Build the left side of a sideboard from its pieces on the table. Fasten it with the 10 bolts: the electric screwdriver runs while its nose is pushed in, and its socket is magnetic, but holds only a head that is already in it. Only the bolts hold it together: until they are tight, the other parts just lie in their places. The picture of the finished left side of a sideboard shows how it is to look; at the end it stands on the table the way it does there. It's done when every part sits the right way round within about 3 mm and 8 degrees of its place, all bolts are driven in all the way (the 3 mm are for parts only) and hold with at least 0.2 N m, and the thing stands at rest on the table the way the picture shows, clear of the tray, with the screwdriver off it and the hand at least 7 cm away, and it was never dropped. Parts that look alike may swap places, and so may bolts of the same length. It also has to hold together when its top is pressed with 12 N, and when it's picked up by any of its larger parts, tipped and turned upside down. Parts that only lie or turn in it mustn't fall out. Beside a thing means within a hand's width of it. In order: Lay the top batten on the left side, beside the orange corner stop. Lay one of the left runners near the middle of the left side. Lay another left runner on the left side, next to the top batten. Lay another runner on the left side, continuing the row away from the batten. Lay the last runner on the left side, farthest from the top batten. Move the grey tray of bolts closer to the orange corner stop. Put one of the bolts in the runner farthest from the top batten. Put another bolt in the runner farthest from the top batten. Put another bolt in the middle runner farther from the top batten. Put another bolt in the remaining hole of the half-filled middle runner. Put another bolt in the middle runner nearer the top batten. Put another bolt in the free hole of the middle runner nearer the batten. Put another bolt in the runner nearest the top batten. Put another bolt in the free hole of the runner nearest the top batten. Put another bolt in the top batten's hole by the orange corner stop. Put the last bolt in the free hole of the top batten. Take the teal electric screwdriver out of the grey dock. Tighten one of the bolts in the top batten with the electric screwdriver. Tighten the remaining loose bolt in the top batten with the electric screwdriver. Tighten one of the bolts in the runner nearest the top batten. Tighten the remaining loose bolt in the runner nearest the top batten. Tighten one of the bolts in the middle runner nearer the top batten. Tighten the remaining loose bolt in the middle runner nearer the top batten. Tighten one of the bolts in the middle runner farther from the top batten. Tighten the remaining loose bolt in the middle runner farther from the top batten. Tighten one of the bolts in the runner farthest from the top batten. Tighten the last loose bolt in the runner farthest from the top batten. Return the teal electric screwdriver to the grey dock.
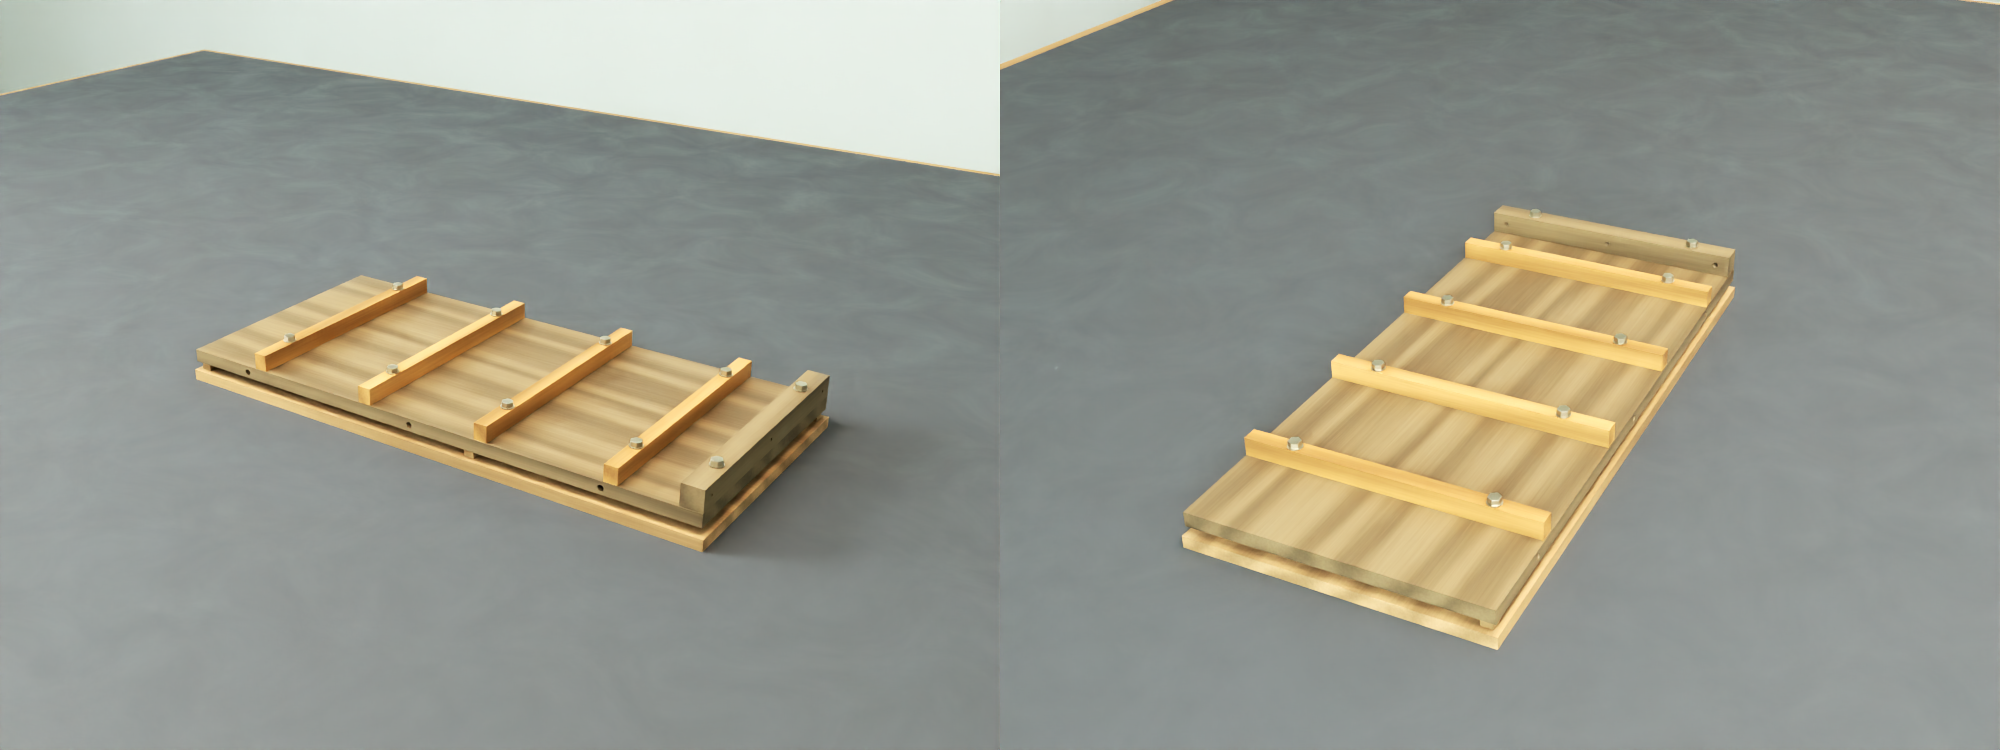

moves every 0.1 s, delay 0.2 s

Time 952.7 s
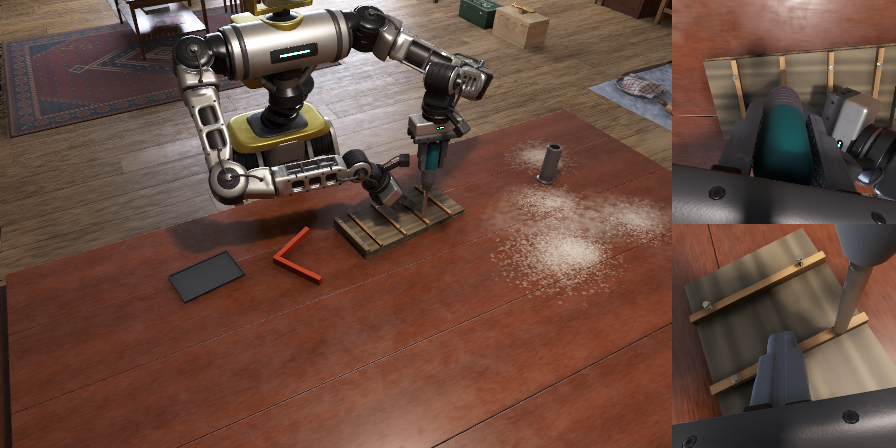C540 R546712519568570522530500405000e439674491 L551675507500600500403500475034e583649566

L501491500e504485500
R499504499 L501486501e504483500
R499500500 L503485502
R502495502 L509489504e506486507
R508489506 L518493508e510481517
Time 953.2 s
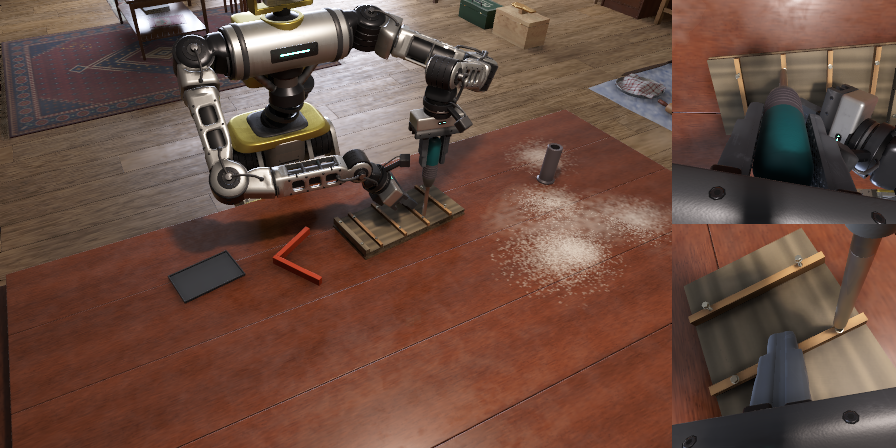C540 R547712519568570522530500405000e439673491 L552671508500600500403500475034e585642566

R516487510 L524496512e511479525
R524493515 L527498514e510481528
R528500518 L526500513
R524505517 L520500510
R518507513 L512499506
